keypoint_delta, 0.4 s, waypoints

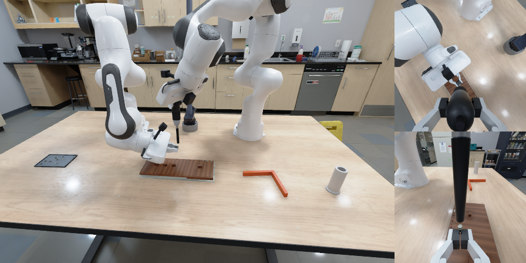R -99 432 673, 98 22 0, 0 0 -100, 2. L -83 228 671, -42 85 33, 62 0 78, 33. Camera 532, -1 46 89, 100 1 0

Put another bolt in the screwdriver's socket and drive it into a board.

R500500500500500495500500504 L498514499479500475519500524
